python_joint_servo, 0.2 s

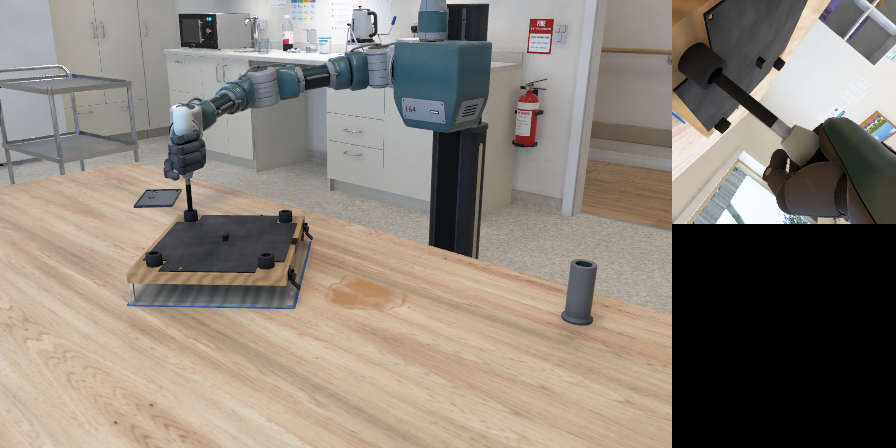R joints 82 31 -90 54 -9 29 -1, 819 -72 183, 96 26 -10, -28 95 -14, 0, tips 35 64 103, 20 38 67, 5 37 67, -9 33 63, -22 32 59. Torso joints 577. Base. Camera 1442 988 472, -68 -66 -32, -69 72 -1
arm.servo_j([1.437, 0.544, -1.578, 0.944, -0.154, 0.511, -0.026])
arm.gripper.move(0.000)
arm.move_thumb(0.035, 0.064, 0.103)
arm.move_index(0.020, 0.038, 0.067)
arm.move_middle(0.005, 0.037, 0.067)
arm.move_ring(-0.009, 0.033, 0.063)
arm.move_little(-0.022, 0.032, 0.059)
torso.move(0.577)
base.move(0.000, 0.000, 0.000)

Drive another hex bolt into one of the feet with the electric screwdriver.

arm.servo_j([1.442, 0.543, -1.584, 0.946, -0.156, 0.509, -0.018])
arm.move_thumb(0.034, 0.065, 0.102)
arm.move_index(0.020, 0.046, 0.058)
arm.move_middle(0.005, 0.045, 0.061)
arm.move_ring(-0.011, 0.042, 0.056)
arm.move_little(-0.022, 0.040, 0.047)
